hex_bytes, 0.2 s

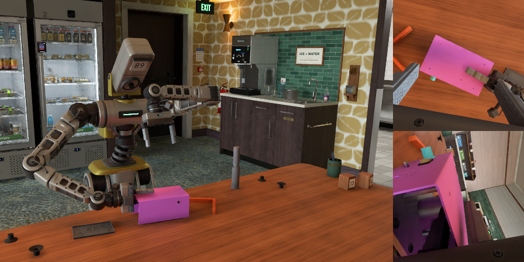R -174 551 1406, 95 0 31, -1 -100 1, 24. L -136 338 1439, 19 94 -28, -82 0 -57, 108. Base. Camera 1411, 0 20 98, 100 -2 0

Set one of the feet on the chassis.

7FE8007D7800800800C838007FA800800800800058800800800
